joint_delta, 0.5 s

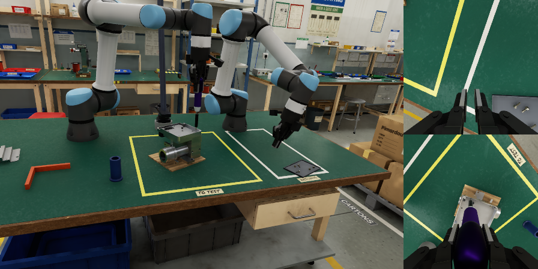R joints 40 12 80 92 89 -5, 419 55 331, 0 1 -100, 71 -71 -1, 34. L joints -16 11 112 112 78 1, 557 374 121, -12 -25 -96, -32 93 -20, 11. Camera 1445 -292 544, -88 32 -36, 32 95 7

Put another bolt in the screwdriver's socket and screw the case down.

R500500499501501501490 L456548522653593240500
